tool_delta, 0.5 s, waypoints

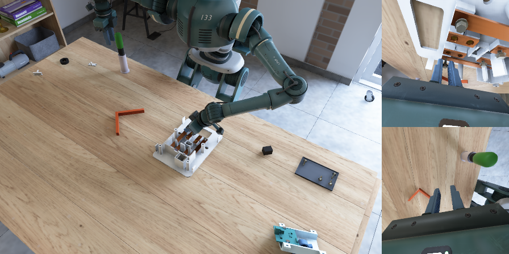R -359 760 1197, 1 100 0, 34 -1 94, 24. L -9 982 868, -48 80 35, -57 1 -82, 13. Base. Camera 1027, 0 75 66, 100 0 0

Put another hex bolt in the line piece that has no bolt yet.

R500500500 L496501501499513500487 B500500500
